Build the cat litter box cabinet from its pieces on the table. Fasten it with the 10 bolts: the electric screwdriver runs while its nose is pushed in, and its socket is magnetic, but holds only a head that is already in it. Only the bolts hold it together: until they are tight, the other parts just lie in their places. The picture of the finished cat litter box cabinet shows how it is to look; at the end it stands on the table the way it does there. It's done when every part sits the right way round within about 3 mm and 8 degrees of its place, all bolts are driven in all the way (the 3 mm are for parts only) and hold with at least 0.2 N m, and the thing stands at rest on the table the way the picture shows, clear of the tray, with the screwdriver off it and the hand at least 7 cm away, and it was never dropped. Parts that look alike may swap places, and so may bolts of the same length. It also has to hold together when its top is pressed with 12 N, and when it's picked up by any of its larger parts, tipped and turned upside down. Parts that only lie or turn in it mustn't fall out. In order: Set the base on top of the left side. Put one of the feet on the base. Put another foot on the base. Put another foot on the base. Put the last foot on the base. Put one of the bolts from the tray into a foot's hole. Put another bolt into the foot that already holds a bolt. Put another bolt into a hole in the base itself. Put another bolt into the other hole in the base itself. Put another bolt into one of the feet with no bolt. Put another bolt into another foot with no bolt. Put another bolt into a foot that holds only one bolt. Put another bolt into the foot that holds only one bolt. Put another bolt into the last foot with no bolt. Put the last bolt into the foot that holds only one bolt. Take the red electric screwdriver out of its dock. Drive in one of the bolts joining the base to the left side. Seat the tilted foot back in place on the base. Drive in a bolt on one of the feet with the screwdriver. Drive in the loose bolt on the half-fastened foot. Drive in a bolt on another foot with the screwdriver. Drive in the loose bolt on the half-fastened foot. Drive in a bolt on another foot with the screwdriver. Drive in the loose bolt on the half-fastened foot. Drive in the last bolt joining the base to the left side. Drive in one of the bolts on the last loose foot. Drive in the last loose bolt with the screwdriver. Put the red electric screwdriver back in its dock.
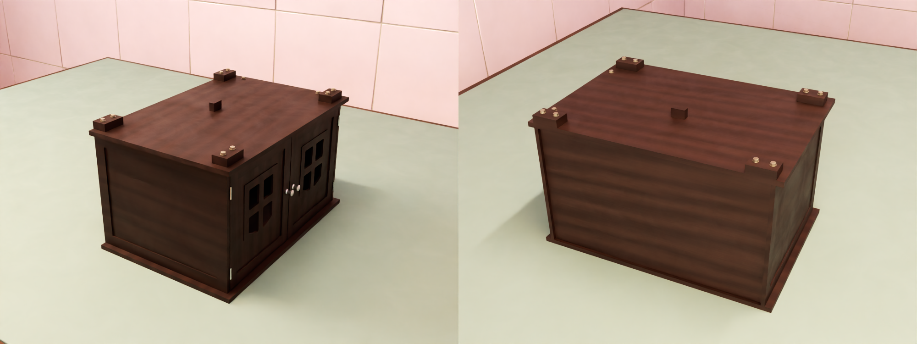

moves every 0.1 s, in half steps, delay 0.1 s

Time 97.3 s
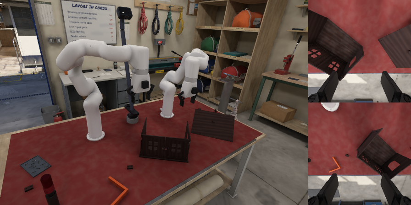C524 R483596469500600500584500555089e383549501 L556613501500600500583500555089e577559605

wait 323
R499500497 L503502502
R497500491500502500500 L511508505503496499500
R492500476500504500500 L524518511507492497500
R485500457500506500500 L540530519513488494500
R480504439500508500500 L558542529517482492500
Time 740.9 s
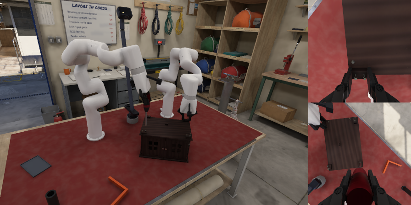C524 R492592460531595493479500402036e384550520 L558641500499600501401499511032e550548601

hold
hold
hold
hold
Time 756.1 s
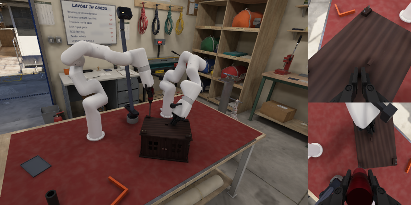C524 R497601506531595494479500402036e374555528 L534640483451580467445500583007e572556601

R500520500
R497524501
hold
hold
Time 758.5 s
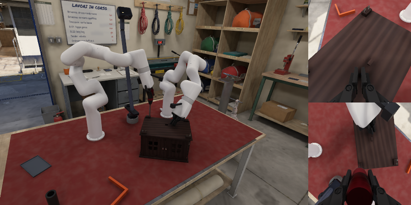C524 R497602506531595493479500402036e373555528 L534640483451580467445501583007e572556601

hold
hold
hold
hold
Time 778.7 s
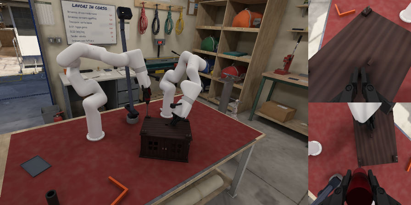C524 R492602506532595493479500402036e368557526 L534640483451580467445501583007e572556601

hold
hold
hold
R500514500
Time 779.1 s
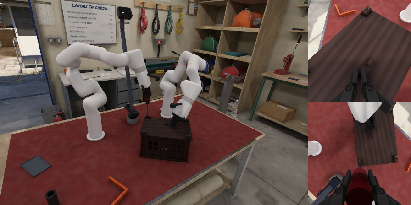C524 R492602506532595493479500402036e368557526 L534640483451580467445501583007e572556601

hold
hold
hold
hold
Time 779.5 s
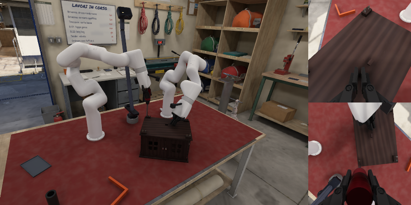C524 R492603506531595493479500402036e368556526 L534640483451580467445501583007e572556601

hold
hold
R497514501
hold
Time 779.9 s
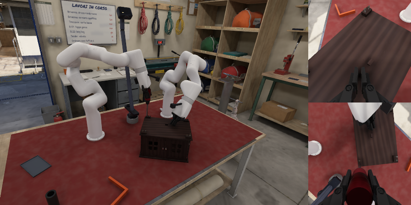C524 R492603506531595493479500402036e368557526 L534640483451580467445501583007e572556601

hold
hold
hold
R498514499
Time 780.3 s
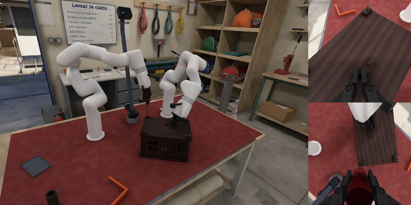C524 R492603506532595493479500402036e368557526 L534640483451580467445501583007e572556601

hold
hold
hold
hold
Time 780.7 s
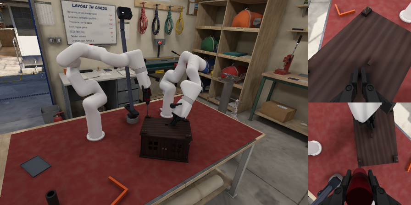C524 R492603506532595493479500402036e368557526 L534640483451580467445501583007e572556601

hold
hold
hold
R497514501
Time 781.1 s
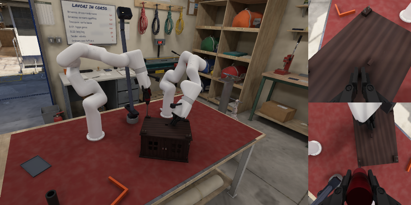C524 R492603506532595493479500402036e368557526 L534640483451580467445501583007e572556601

hold
hold
hold
hold
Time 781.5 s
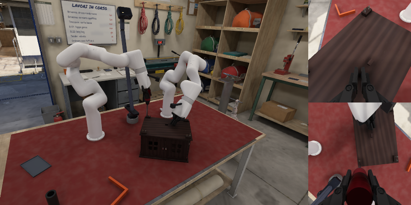C524 R492603506532595493479500402036e368557526 L534640483451580467445501583007e572556601

R498514499
hold
hold
hold
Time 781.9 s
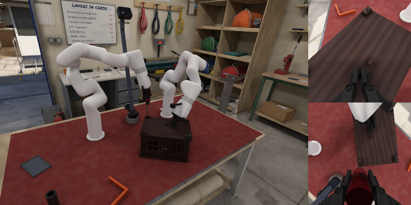C524 R492603506532595493479500402036e368557526 L534640483451580467445501583007e572556601

hold
hold
hold
R499514502
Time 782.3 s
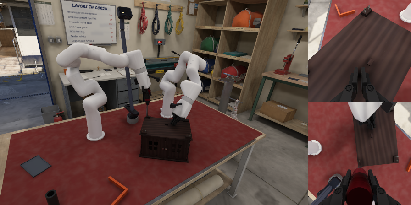C524 R492603506532595494479500402036e368557526 L534640483451580467445501583007e572556601

hold
hold
hold
hold
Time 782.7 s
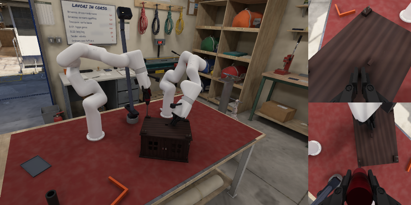C524 R492604506531595493479500402036e368557526 L534640483451580467445501583007e572556601

hold
hold
hold
hold
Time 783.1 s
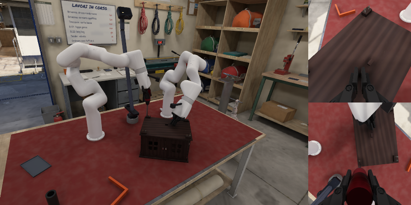C524 R492604506531595493479500402036e368557526 L534640483451580467445501583007e572556601

hold
hold
hold
hold
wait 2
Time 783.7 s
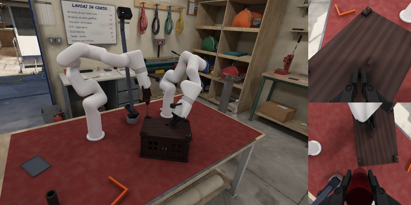C524 R492604506531595493479500402036e368557526 L534640483451580467445501583007e572556601

hold
hold
hold
hold
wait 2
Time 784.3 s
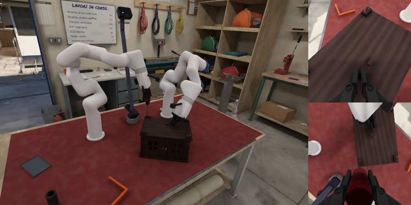C524 R492604506531595493479500402036e368557526 L534640483451580467445501583007e572556601

hold
hold
hold
hold
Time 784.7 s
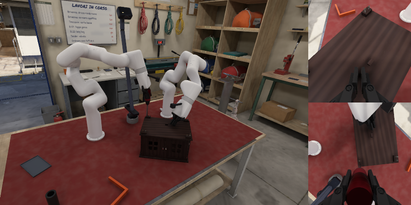C524 R492604506531595493479500402036e368557526 L534640483451580467445501583007e572556601

hold
hold
hold
hold
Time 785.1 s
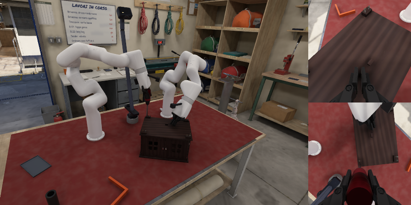C524 R492604506531595493479500402036e368557526 L534640483451580467445501583007e572556601

hold
hold
hold
hold
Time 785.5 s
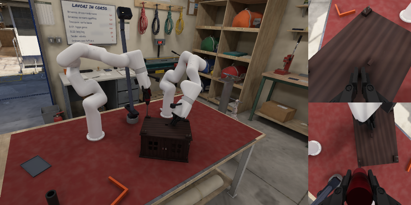C524 R492604506531595493479500402036e368557526 L534640483451580467445501583007e572556601

hold
hold
hold
hold
hold
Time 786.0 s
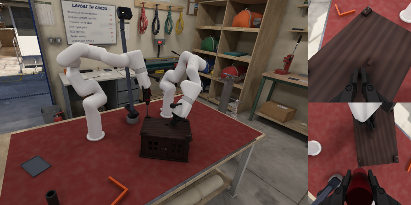C524 R492604506531595493479500402036e368557526 L534640483451580467445501583007e572556601

hold
hold
hold
hold
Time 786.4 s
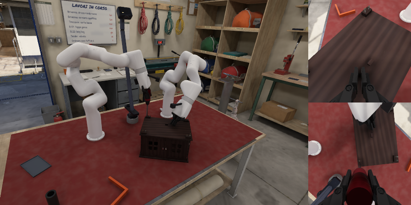C524 R492604506531595493479500402036e368557526 L534640483451580467445501583007e572556601

hold
hold
hold
hold
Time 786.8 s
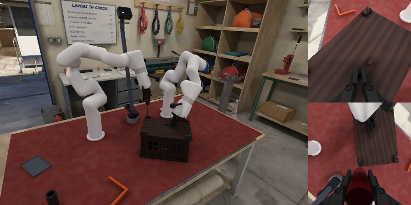C524 R492604506531595493479500402036e368557526 L534640483451580467445501583007e572556601

hold
hold
hold
hold
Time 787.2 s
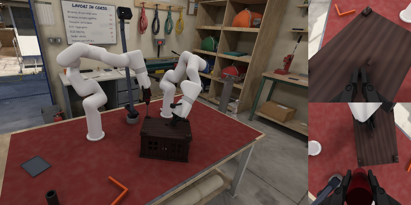C524 R492604506531595493479500402036e368557526 L534640483451580467445501583007e572556601

hold
hold
hold
hold
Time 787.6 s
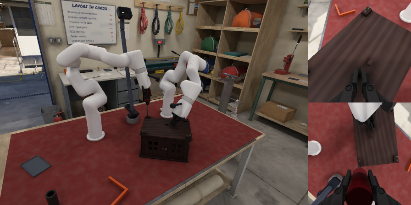C524 R492604506531595493479500402036e368557526 L534640483451580467445501583007e572556601

hold
hold
hold
hold
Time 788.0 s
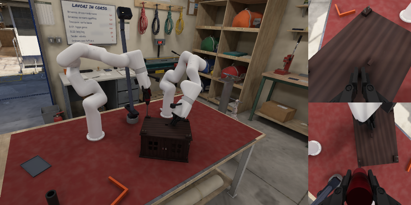C524 R492604506531595493479500402036e368557526 L534640483451580467445501583007e572556601

hold
hold
hold
hold
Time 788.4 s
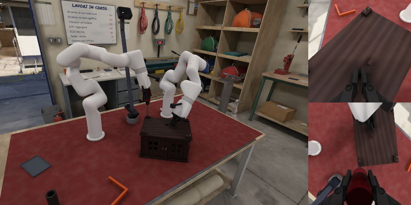C524 R492604506531595493479500402036e368557526 L534640483451580467445501583007e572556601

hold
hold
hold
hold
R498504499
